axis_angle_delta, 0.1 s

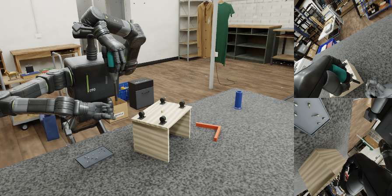R 519 -101 175, 65 74 -17, -73 55 -42, 0, tips 18 39 106, 20 52 108, 7 44 66, -10 42 59, -22 41 54. L 521 -94 391, -1 1 -100, -94 -34 0, 29, tips 15 -23 124, 23 -67 125, 6 -67 125, -10 -43 56, -22 -42 51. Base. Camera 1336 -492 600, -77 53 -35, 57 82 -4

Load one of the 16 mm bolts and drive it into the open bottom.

right position: 0.3 0.7 1.7; rotation: 0.56 0.62 -0.56 18.8; thumb: 0.0 0.2 -0.1; index: 0.0 -0.3 -0.2; middle: 0.0 0.0 0.0; ring: 0.0 0.0 0.0; little: 0.0 -0.1 0.1
left position: 0.0 0.0 0.1; gripper: 1.4; thumb: 0.3 -2.7 -0.8; index: -0.2 1.5 -0.5; middle: 0.0 1.2 -0.4; ring: 0.0 0.0 0.0; little: 0.1 0.1 0.0
base: 0.0 0.0 0.0
